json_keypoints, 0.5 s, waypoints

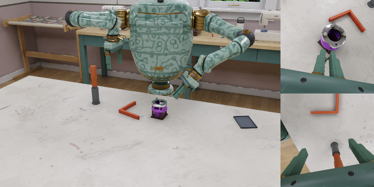R 440 -200 241, 0 -1 -100, 96 -28 0, 96. L 520 127 119, 17 -64 -75, -95 -32 6, 11. Base. Camera 1846 183 705, -90 -16 -40, -17 99 -1
{"right": {"points": [440.1, -198.3, 361.5, 384.4, -183.0, 241.3, 495.8, -216.1, 241.7]}, "left": {"points": [499.5, 203.1, 208.7, 505.1, 121.7, 119.4, 534.2, 131.4, 117.6]}, "base": [0.0, 0.0, 0.000]}

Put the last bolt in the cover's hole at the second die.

{"right": {"points": [440.0, -198.4, 361.6, 384.4, -183.0, 241.3, 495.8, -216.2, 241.8]}, "left": {"points": [490.9, 159.6, 200.9, 503.4, 70.1, 121.3, 523.1, 75.5, 121.0]}, "base": [-0.2, 0.0, 0.000]}
